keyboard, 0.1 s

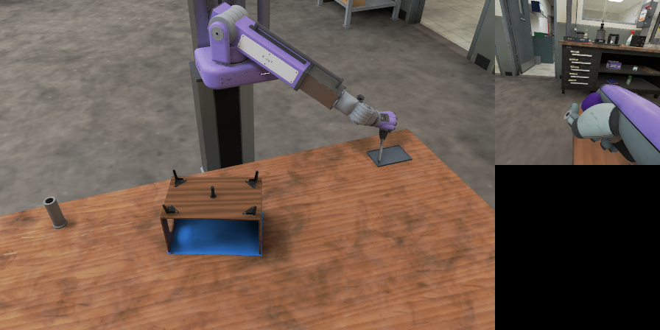R 542 980 1422, 16 80 57, 98 -17 -4, 0, tips 36 65 102, 19 32 73, 5 29 74, -8 26 69, -20 27 68. Base. Camera 1031, -2 64 77, 100 3 0

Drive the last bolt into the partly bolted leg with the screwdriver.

> s1
